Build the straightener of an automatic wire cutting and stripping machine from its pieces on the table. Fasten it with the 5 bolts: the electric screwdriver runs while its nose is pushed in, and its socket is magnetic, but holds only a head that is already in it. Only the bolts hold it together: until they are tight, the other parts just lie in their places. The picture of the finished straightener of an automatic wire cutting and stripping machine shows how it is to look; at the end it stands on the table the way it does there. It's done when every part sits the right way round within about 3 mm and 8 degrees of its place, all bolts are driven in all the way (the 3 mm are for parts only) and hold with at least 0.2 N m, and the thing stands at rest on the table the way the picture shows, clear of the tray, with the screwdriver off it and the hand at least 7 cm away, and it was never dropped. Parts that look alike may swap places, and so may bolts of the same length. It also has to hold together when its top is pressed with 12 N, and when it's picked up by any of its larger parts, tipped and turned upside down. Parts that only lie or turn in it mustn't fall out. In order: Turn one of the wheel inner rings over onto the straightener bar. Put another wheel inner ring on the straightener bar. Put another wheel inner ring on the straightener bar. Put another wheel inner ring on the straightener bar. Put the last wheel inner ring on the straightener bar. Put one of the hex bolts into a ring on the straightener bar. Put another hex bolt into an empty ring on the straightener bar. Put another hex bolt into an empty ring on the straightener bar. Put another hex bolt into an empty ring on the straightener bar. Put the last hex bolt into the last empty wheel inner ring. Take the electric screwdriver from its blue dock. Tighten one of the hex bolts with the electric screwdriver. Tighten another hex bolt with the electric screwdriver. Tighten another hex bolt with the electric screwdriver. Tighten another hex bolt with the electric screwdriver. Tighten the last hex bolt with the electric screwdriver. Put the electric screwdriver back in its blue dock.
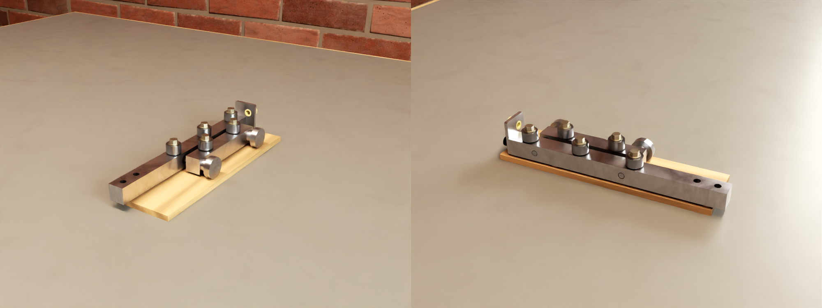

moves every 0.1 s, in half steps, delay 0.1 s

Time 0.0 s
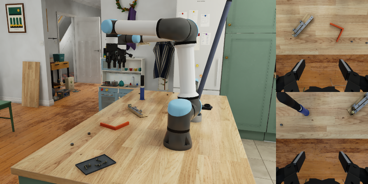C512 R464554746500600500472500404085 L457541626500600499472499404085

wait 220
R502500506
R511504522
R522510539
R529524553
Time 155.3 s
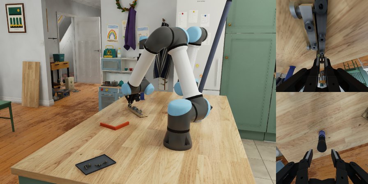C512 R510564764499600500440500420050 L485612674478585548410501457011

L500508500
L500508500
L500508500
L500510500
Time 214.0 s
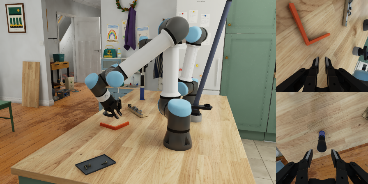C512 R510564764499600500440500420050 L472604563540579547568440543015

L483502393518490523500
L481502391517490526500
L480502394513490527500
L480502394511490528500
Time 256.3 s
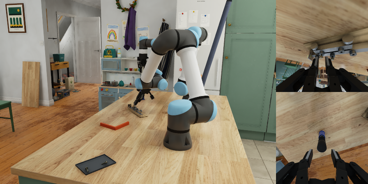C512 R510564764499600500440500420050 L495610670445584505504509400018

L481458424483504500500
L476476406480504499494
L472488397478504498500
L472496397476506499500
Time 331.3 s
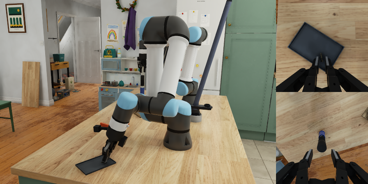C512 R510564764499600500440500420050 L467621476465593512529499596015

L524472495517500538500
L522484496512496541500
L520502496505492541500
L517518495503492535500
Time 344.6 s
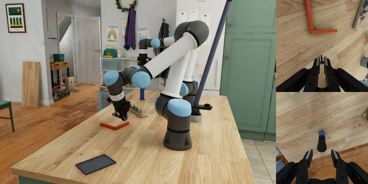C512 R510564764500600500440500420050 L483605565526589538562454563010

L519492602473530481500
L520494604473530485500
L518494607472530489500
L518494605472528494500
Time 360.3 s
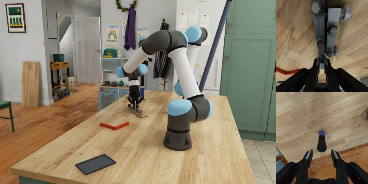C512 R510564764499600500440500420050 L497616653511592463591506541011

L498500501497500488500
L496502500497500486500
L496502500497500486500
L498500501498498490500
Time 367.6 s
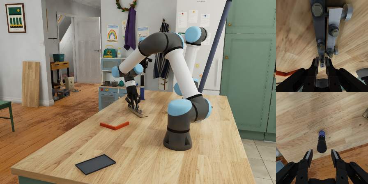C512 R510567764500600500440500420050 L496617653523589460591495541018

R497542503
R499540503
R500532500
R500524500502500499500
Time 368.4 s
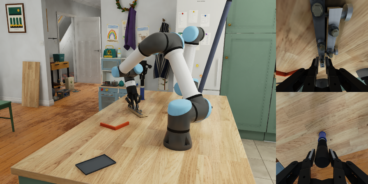C512 R509579765500600501440501420033 L496617653523589460591495541018

R500500500500500500490
R500500500500500500490
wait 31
R500490500
R500470500
R500444500
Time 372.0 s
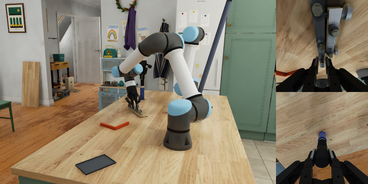C512 R509578765500600501440501420033 L496617653523589460591495541018

R500420500
R500404500 L500490500
R500396500 L497470499
R495394493500496500500 L497456499507514502500
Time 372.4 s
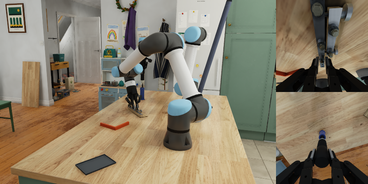C512 R509563765500600501440501420033 L496616653523589460591495541018

R493396481500492500500 L499454496516538502500
R486412460499486498500 L504460494520556503482
R477436432499482498500 L507468491520560503500
R471466410500480500500 L510474487519562505500
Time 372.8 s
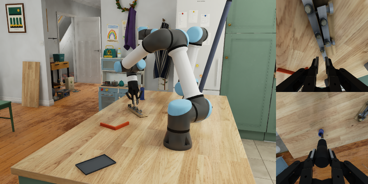C512 R508542760500600501445501416033 L496607652513593465598493518013

R473494403498478501500 L512480487518562508500
R472514401498476501500 L514484486514564509500
R469522400498474501500 L517486483511564511500
R469522400498472501500 L517490483509562512500
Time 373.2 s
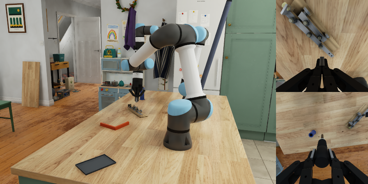C512 R501540738500600501462501408033 L499602649492597477593499464000

R467522401498472501500 L517494483508562514500
R467524401498474501500 L517498483506562515500
R469524400498474501500 L517500483502562516500
R469524400498472501500 L514504481499562520500
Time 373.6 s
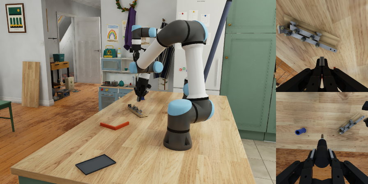C512 R494545716500600501481501402033 L502600645474596489567510426000

R468526403500474500500 L512510482498562522500
R469530405498476501500 L509520486496560523500
R472532408498478501500 L505526491492560524500
R473534416498482501500 L500530494489558528500
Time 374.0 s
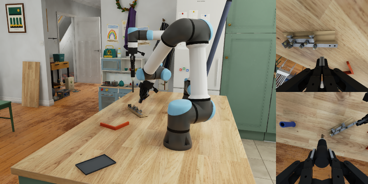C512 R488551696500600501500501400033 L505603642458591503525515404000

R478534427498486501500 L495534498488558530500
R482532443498488501500 L491538504488554530500
R487530456498492501500 L487540505488548530500
R489526466500496500500 L487538505490536523500
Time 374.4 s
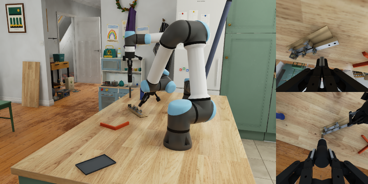C512 R483558682500600501509501400033 L504609642445582514486508401000

R492520473 L491534504494518513500
R493512483 L492524501
hold
R499500498498498501500
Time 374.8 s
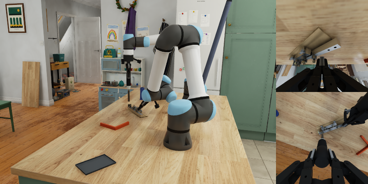C512 R481563676500600501511501401033 L502616642439576520469500405000

hold
hold
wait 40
L500502500
L501504502498500501500
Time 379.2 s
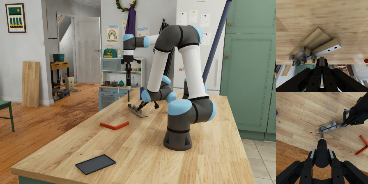C512 R481563676500600500512500401033 L501616642439576520469500405000

L501506502
L501506502
L500506500
L500506500
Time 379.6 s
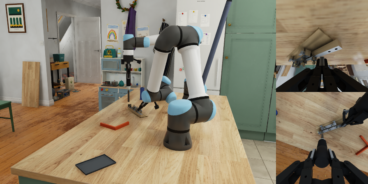C512 R481563676500600500512500401033 L501617642438576519469499405000

L500508500
L500506500
L500506500
L500500500
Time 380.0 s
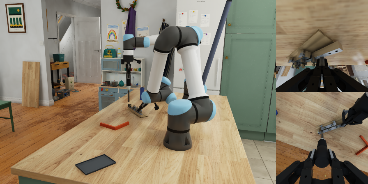C512 R481563676500600500512500401033 L501619642438576520469499405000

hold
hold
hold
hold
hold
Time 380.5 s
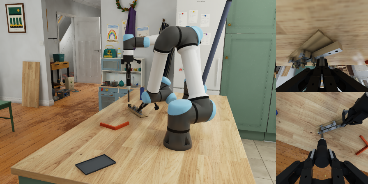C512 R481563676500600500512500401033 L501619642438576520469499405000

L500502500
L500506500
L500508500
hold
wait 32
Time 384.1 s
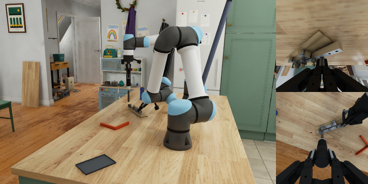C512 R481563676500600500512500401033 L502619642438576520469500405000

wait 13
R503504501
R507512502
R510516503
R510514503
R508510503
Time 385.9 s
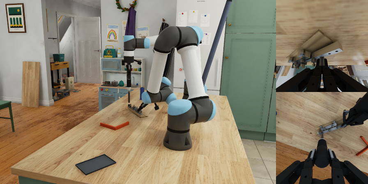C512 R483565676500600500512500401033 L502619642438576520469500405000

R505506502
R503504501
hold
hold
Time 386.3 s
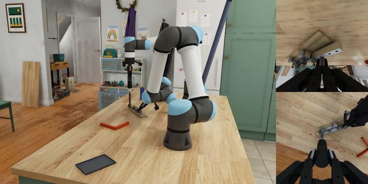C512 R484567676500600500512500401033 L502619642438576520469500405000

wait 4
R502502499
R502508499
R500510500
R500510500
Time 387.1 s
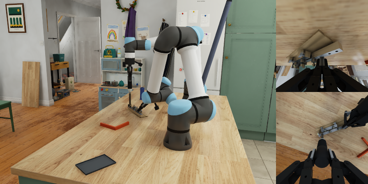C512 R484568676500600500512500401033 L502619642438576520469500405000

R501510502
hold
hold
R502504499
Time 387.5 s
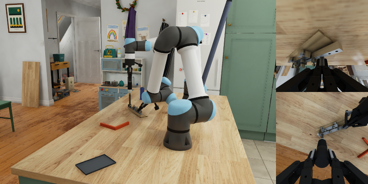C512 R484569677500600500512500401033 L502619642438576520469500405000

R500508500
R500508500500502500500
hold
hold
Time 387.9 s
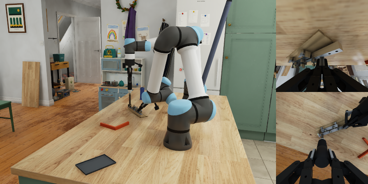C512 R484570677500600500511500401033 L502619642438576520469500405000

R500506500
R500508500
hold
hold
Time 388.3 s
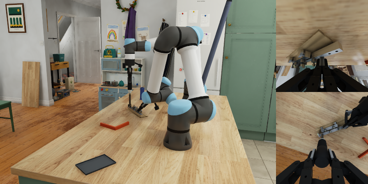C512 R484570677500600500511500401033 L502619642438576520469500405000

R502508499
hold
hold
R500506500
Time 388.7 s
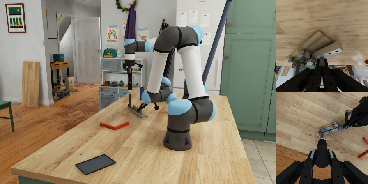C512 R484570676500600500511500401033 L502619642438576520469500405000

R500508500
hold
hold
R500506500500502500500
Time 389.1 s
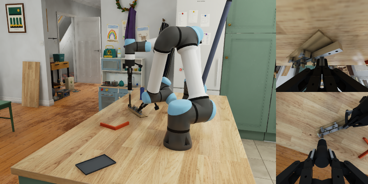C512 R484571677500600500511500401033 L502619642438576520469500405000

R500508500
hold
hold
hold
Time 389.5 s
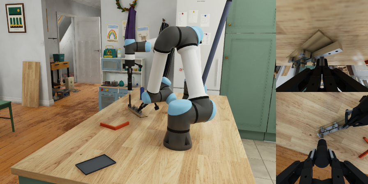C512 R484571677500600500510500401033 L502619642438576520469500405000

R500508500
hold
hold
hold
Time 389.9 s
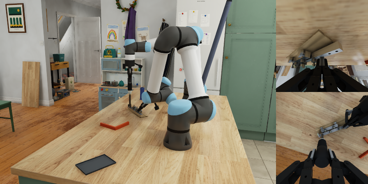C512 R484571677500600500510500401033 L502619642438576520469500405000

hold
R500508500
hold
hold
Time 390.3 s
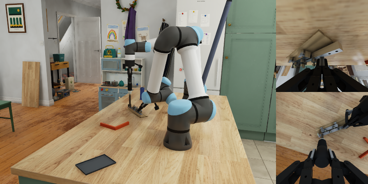C512 R484571677500600500510500401033 L502619642438576520469500405000

hold
R500506500500502500500
R500498500500502500500 L500500500500500500500
hold
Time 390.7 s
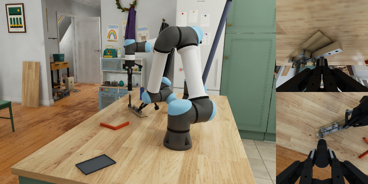C512 R484571676500600500510500400033 L502619642438576520469500405000

hold
hold
hold
hold
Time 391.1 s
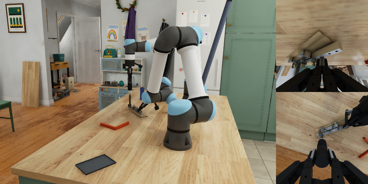C512 R484571676500600500510500401033 L502619642438576520469500405000

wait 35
L500502500
R500502500 L500504500
R500496500 L500506500
R500490500
R500480500 L500502500
R500472500
R507476497 L500506500
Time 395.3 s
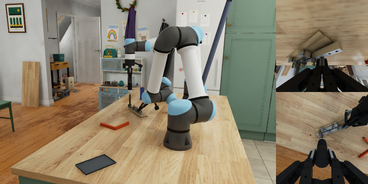C512 R484569676500600500510500401033 L502619642438576520469500405000

R519486493
R527492487501498502500 L500504500
R531498486
R530502488501498502500
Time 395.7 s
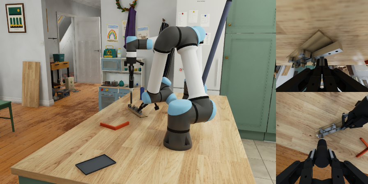C512 R488566675499600500511500401033 L502619642438576520469500405000

R524504490
R516504492
L500502500
hold
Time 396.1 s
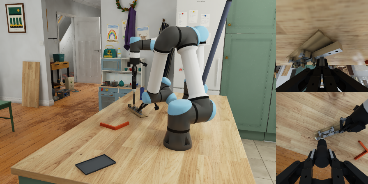C512 R493567673498600501512501401033 L502619642438576520469500405000

L500506500
hold
L500502500
hold
L500506500
hold
L500502500
hold
L500506500
hold
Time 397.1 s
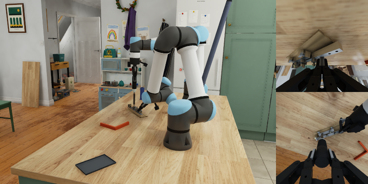C512 R493567672499600501512501401033 L502619642438576520469500405000

L500502500
hold
L500506500
hold
L500502500
hold
L500506500
hold
L500502500
hold
L500506500
hold
L500502500
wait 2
L500506500
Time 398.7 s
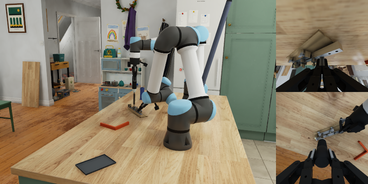C512 R493567672499600501512501401033 L502619642438576520469500405000

hold
L500502500
hold
hold
L500506500
hold
L500502500
hold
hold
L500506500
hold
L500502500
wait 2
L500506500
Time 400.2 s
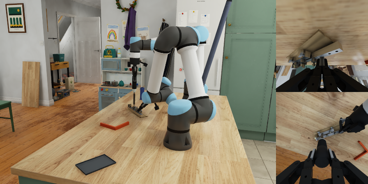C512 R493567672499600501512501401033 L502619642438576520469500405000

hold
L500502500
hold
hold
L500506500
hold
L500502500
hold
hold
L500506500
hold
L500502500
hold
hold
L500506500
hold
L500502500
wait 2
L500506500
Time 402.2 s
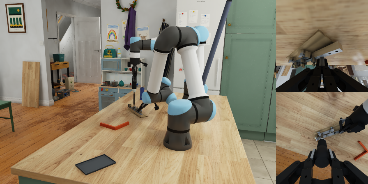C512 R493567672499600501512501401033 L502619642438576520469500405000

R500502500
R500506500 L500502500
R500508500
R499508498 L500506500
R499510498
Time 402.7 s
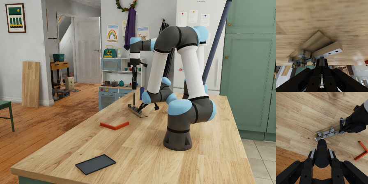C512 R493568672498600500512501401033 L502619642438576520469500405000

L500502500
hold
L500506500
R502508499
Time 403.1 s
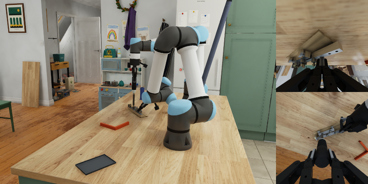C512 R493569672497600501512501401033 L502619642438576520469500405000

L500502500
R503508501
L500506500
R502508499
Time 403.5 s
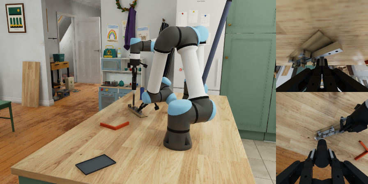C512 R493569672497600501512501401033 L502619642438576520469500405000

R502508499501502497500 L500502500
hold
R503508501 L500506500
hold
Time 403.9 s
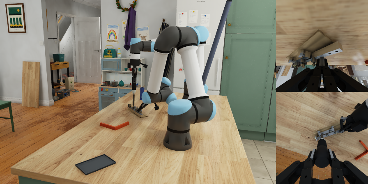C512 R492569672497600501511501401033 L502619642438576520469500405000

L500502500
R504510500
L500506500
hold
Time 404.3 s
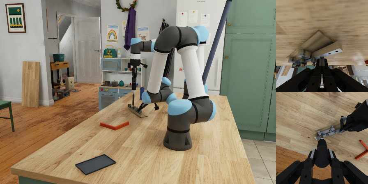C512 R492569672496600501511501401033 L502619642438576520469500405000

L500502500
R502510499
R502510499500502494500 L500506500
hold
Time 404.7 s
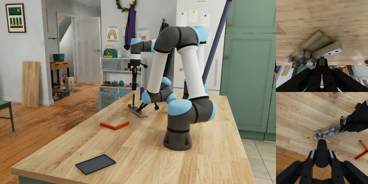C512 R493570672497600501510501401033 L502619642438576520469500405000

L500502500
R503510501
L500506500
hold
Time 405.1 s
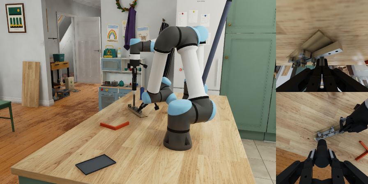C512 R493570672499600501510501401033 L502619642438576520469500405000

L500502500
R500508500
L500506500
hold
